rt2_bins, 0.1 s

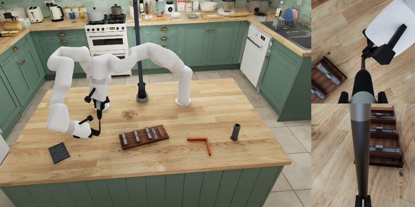R 478 -290 113, -27 74 -62, 94 33 -1, 2. L 457 -234 309, 7 -16 -99, -49 -87 11, 34. Camera 1444 44 1028, -80 4 -60, 7 100 -3

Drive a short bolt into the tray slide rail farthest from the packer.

0 128 128 128 128 128 128 252 128 128 128 128 128 128 255
